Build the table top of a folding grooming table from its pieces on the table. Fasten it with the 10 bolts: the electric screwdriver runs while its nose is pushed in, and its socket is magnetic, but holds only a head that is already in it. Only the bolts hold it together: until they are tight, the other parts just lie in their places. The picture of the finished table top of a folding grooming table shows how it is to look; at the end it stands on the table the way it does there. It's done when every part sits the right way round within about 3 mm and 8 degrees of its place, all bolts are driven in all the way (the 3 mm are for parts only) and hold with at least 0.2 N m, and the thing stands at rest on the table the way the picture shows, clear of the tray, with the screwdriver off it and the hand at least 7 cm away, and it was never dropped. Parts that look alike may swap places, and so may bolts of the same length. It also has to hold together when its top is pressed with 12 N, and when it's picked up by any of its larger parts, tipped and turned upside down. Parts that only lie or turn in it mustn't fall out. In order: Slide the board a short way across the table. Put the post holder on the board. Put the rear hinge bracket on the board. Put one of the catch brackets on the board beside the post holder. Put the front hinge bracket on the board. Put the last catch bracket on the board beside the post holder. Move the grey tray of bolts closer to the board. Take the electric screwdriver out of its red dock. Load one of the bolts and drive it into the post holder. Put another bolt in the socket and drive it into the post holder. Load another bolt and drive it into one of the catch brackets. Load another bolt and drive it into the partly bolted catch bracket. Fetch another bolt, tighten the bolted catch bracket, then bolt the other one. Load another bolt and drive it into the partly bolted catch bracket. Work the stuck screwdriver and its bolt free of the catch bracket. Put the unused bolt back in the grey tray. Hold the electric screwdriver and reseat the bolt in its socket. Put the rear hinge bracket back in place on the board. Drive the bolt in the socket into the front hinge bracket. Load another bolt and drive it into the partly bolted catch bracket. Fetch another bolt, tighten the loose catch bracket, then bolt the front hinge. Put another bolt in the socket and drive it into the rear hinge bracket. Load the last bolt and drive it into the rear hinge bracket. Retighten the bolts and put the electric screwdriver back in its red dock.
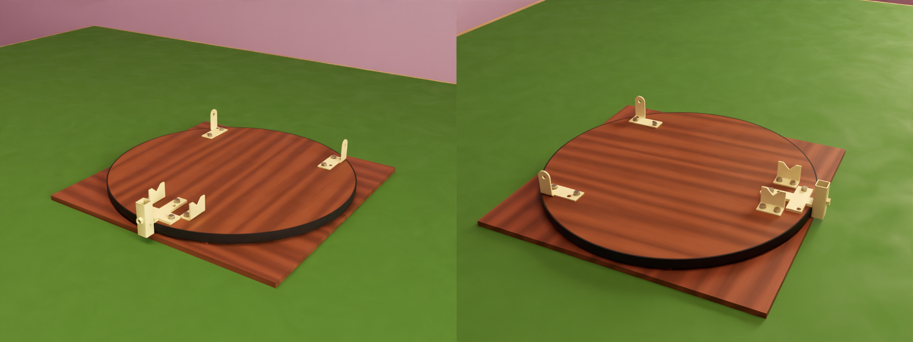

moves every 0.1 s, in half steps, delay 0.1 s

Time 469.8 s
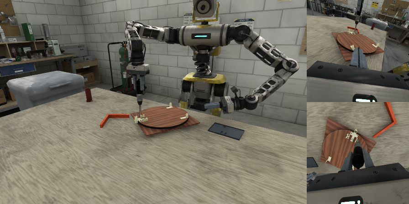C522 R479574480499600499413499550030e469500549 L563597469403515520520500598002e673555489

R502512503
R502514503
R501516504
R502514506
R502514506
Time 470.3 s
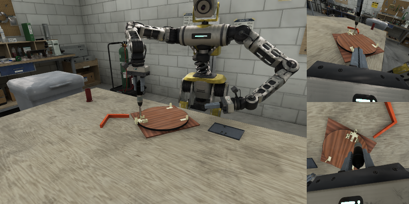C522 R479575479498600499413499550030e469501548 L563597469403515520520500598002e673555489

hold
R502514506
hold
hold
hold
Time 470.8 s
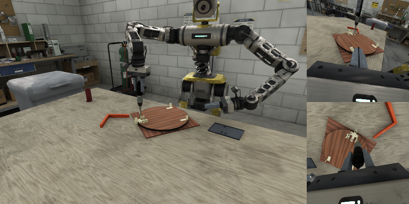C522 R479576479498600500412498548030e469501548 L563597469403515520520500598002e673555489

hold
hold
hold
hold
hold
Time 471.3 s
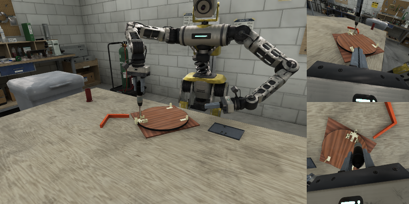C522 R479576479498600500412498548031e469501548 L563597469403515520520500598002e673555489

hold
hold
hold
hold
hold
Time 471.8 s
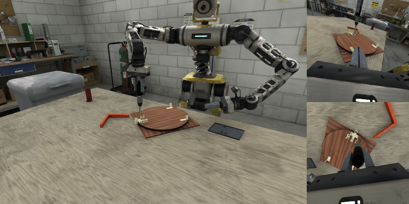C522 R479576479497600499412498548031e469501548 L563597469403515520520500598002e673555489

hold
hold
hold
hold
hold
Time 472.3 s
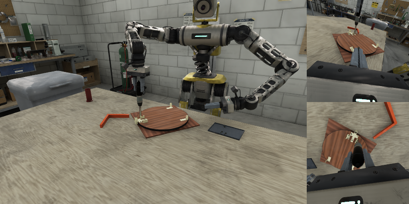C522 R478576479498600499412498548031e469501548 L563597469403515520520500598002e673555489

hold
hold
hold
hold
hold
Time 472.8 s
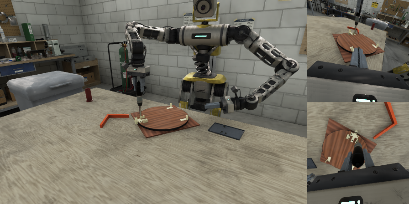C522 R478576479498600499413499549031e469501548 L563597469403515520520500598002e673555489

hold
hold
hold
hold
hold
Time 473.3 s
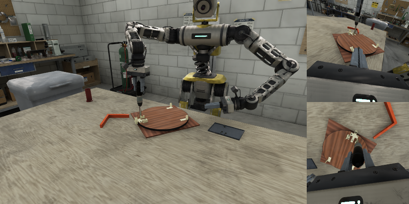C522 R478575479498600499413499549031e469501548 L563597469403515520520500598002e673555489

hold
hold
hold
hold
hold
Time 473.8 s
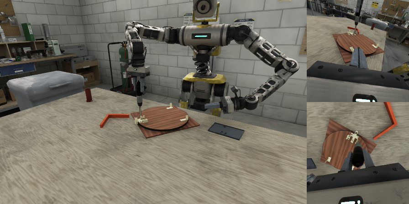C522 R478576479497600498413499548030e469501549 L563597469403515520520500598002e673555489

hold
hold
hold
hold
hold
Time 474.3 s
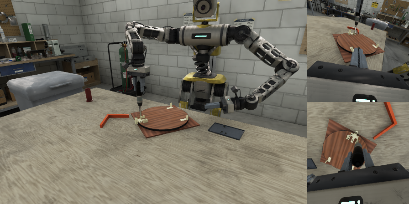C522 R478576479497600498413499549030e469501548 L563597469403515520520500598002e673555489

hold
hold
hold
hold
hold
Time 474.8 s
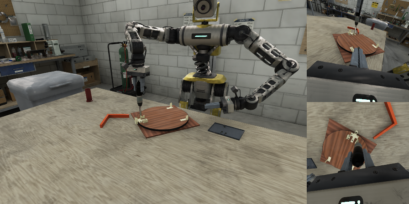C522 R478576479498600498413499549030e469501548 L563597469403515520520500598002e673555489

hold
hold
hold
hold
hold
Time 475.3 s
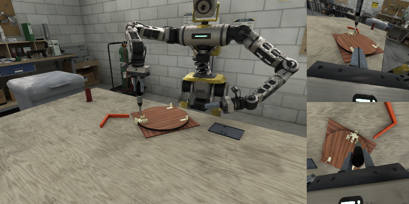C522 R478576479498600499413499549030e469501549 L563597469403515520520500598002e673555489

hold
hold
hold
hold
hold
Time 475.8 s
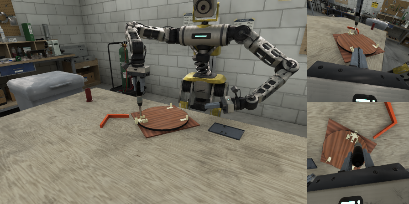C522 R478576479498600499413499549030e469501548 L563597469403515520520500598002e673555489

hold
hold
hold
hold
hold
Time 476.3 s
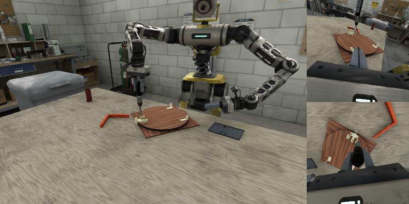C522 R478576479498600499413499549030e469501548 L563597469403515520520500598002e673555489

hold
hold
hold
hold
R504510505
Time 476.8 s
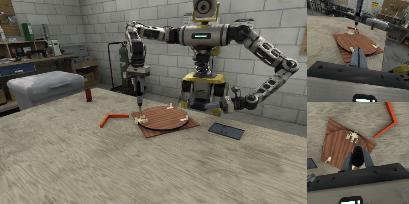C522 R479576479498600499413499549029e469501548 L563597469403515520520500598002e673555489

R504508505495500494500
R504506502496498495500
R504504502498498497500
R501502502
hold
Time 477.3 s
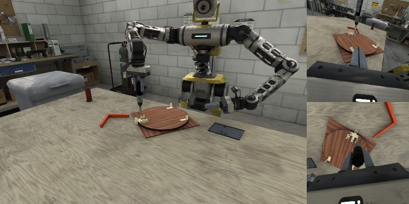C522 R479575479498600500413498549030e469501548 L563597469403515520520500598002e673555489

R501502502496498498500
hold
hold
hold
hold
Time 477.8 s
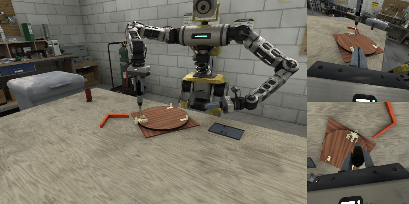C522 R479575479498600501412497548030e470501547 L563597469403515520520500598002e673555489

hold
hold
hold
hold
hold
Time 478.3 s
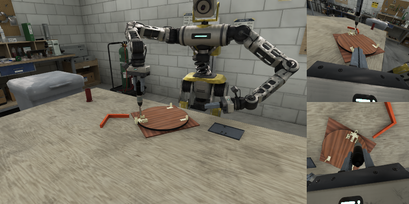C522 R479575479498600501412497548030e469501547 L563597469403515520520500598002e673555489

hold
hold
hold
hold
hold
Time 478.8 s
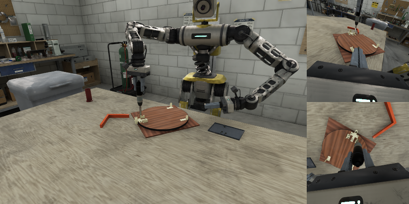C522 R479575479497600501412497548030e470501547 L563597469403515520520500598002e673555489

R501502502
hold
hold
hold
hold
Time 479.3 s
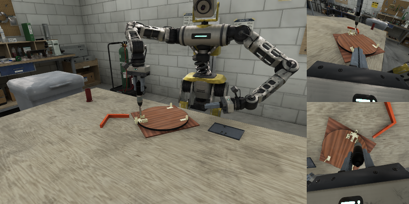C522 R479575479498600501412497548030e469501547 L563597469403515520520500598002e673555489

hold
hold
hold
hold
hold
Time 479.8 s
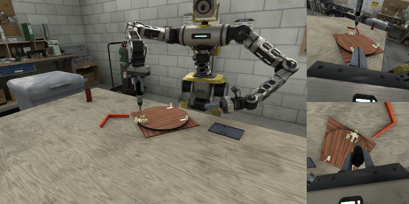C522 R479575479498600501412497548029e469501547 L563597469403515520520500598002e673555489

hold
hold
hold
hold
hold
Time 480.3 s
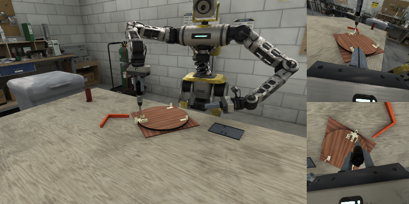C522 R479575479498600501412497548030e469501547 L563597469403515520520500598002e673555489

hold
hold
hold
hold
hold
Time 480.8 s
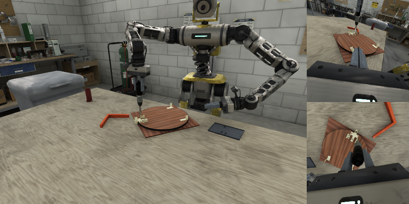C522 R479575479498600501412497548030e469501547 L563597469403515520520500598002e673555489

hold
hold
hold
hold
hold
